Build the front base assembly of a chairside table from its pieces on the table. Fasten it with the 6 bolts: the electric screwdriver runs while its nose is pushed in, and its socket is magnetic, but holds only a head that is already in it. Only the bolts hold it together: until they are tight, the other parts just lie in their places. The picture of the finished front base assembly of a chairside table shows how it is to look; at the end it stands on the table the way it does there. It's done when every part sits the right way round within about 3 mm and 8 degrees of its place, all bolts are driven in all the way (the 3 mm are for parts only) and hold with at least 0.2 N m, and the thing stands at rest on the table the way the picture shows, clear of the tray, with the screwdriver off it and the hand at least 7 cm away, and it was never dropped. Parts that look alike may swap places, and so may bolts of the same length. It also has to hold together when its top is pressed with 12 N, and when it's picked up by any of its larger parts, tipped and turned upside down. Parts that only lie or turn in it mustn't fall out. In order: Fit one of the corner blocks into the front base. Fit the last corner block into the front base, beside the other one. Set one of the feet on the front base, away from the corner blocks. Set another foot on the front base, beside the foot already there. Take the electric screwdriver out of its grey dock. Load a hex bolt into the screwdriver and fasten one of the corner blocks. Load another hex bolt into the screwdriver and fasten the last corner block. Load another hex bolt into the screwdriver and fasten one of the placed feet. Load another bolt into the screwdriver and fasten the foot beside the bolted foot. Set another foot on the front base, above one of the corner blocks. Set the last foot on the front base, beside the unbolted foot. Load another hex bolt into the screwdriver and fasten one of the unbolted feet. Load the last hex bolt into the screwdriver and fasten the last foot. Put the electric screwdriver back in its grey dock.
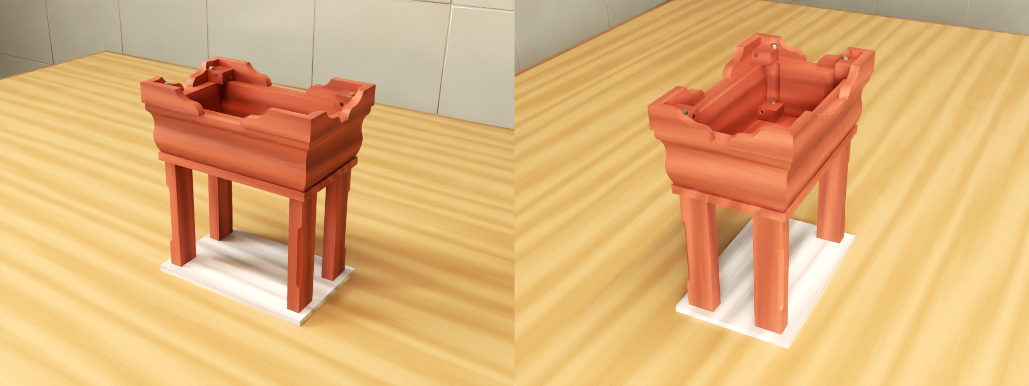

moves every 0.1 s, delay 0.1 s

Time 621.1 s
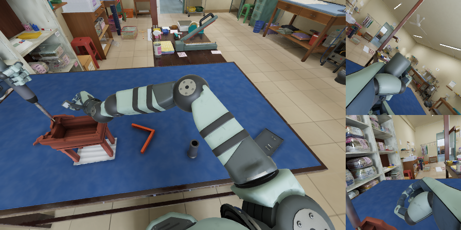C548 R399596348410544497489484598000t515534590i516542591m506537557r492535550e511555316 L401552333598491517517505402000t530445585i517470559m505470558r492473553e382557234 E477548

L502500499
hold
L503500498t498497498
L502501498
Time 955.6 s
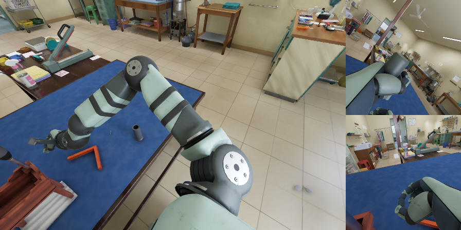C548 R380617311428557460456507590000t514534590i517543592m506537556r492535550e479550330 L388571304551498586586502449000t529445585i517467556m505468556r492470551e402543192 E443548

hold
Lt500499500
hold
L499511500
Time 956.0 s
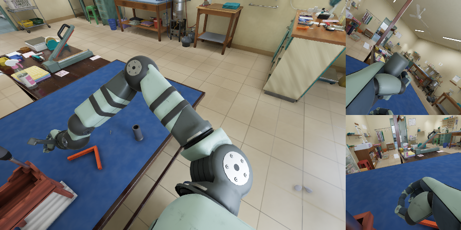C548 R380617311428557460456507590000t514534590i517543592m506537556r492535550e479550330 L388571304551498586586502449000t529445585i517467556m504468556r491470551e402543192 E443548

hold
L500511499r500491494
hold
L499511499
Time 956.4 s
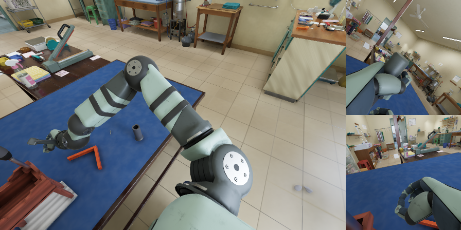C548 R380617311428557460456507590000t514534590i517543592m506537556r492535550e479550330 L388571304551498586586502449000t529445586i517467556m504468556r492470551e402543192 E443548

hold
hold
L500511499
hold
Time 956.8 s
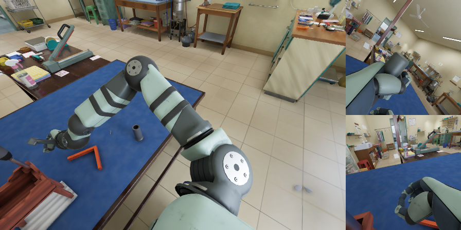C548 R380617311428557460456507590000t514534590i517543592m506537556r492535550e479550330 L388572304551498586586502449000t529445586i517467556m504467556r492470551e401544192 E443548

hold
L499512500t499499499
hold
hold
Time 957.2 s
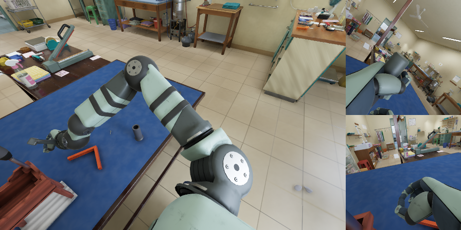C548 R380617312428557461456507590000t514534590i517543592m506537556r492535550e479550331 L388572304551498586586502449000t529445585i517467556m505467556r492470551e401544192 E443548

Lr498492494
hold
Li501495491
hold
Lr499492493
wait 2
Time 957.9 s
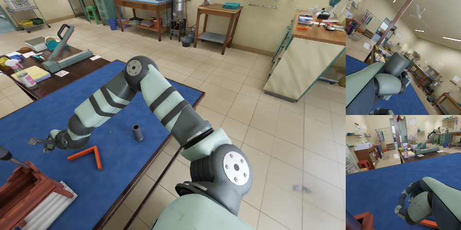C548 R380617312428557460456507590000t514534590i517543592m506537556r492535550e479550331 L388572304551498586586502449000t529445585i517467556m505468556r491470551e401544192 E443548

hold
hold
hold
Li500494492
Lr500491494
Lm500494491
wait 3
Lt499498500
hold
hold
Lm500493492r498491494
L500511499
L500509499
L499506499t499498498
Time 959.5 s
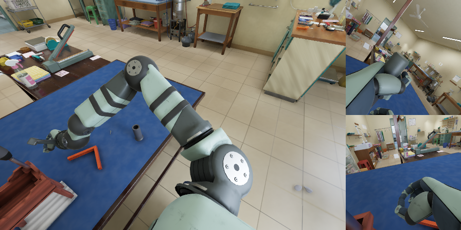C548 R380617312428557460456507590000t514534590i517543592m506537556r492535550e479550331 L388572304551498586586502449000t529445586i517467556m505468555r492470550e401544192 E443548

L498502497501500498500
L498500495503500498500
L497499491505500497500
L494500488507500496500
